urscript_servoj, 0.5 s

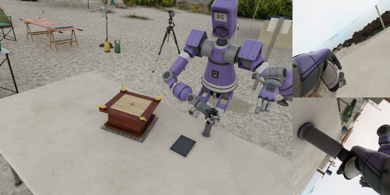R joints 66 17 -75 93 13 -5 -60, 502 188 130, 87 49 -9, -50 87 -4, 0, tips 11 50 119, 19 37 120, 6 39 79, -10 37 72. L joints 66 63 -17 109 48 -71 31, 582 368 323, 34 2 -94, -94 -8 -34, 3, tips 18 -34 106, 18 -60 108, 6 -44 74, -10 -40 66. Torso joints 424. Base. Camera 1450 391 763, -71 -51 -49, -62 78 7
servoj([1.1464, 0.3049, -1.3042, 1.6244, 0.2324, -0.0851, -1.0471]) # right
rq_move(255) # right
set_thumb([0.011, 0.050, 0.119]) # right
set_index([0.019, 0.037, 0.120]) # right
set_middle([0.006, 0.039, 0.079]) # right
set_ring([-0.010, 0.037, 0.072]) # right
servoj([1.1602, 1.1049, -0.2954, 1.9083, 0.8380, -1.2427, 0.5335]) # left
rq_move(248) # left
set_thumb([0.018, -0.034, 0.106]) # left
set_index([0.018, -0.060, 0.108]) # left
set_middle([0.006, -0.044, 0.074]) # left
set_ring([-0.010, -0.040, 0.066]) # left
set_torso([0.424])
set_base([0.000, 0.000, 0.0000])

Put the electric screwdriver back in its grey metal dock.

servoj([1.1518, 0.3081, -1.3096, 1.6276, 0.2370, -0.0887, -1.0436]) # right
rq_move(0) # right
set_thumb([0.015, -0.011, 0.123]) # right
set_index([0.021, 0.106, 0.125]) # right
set_middle([0.004, 0.107, 0.125]) # right
set_ring([-0.012, 0.103, 0.122]) # right
set_thumb([0.018, -0.034, 0.107]) # left
set_middle([0.006, -0.044, 0.075]) # left
set_base([0.000, 0.000, 0.0001])
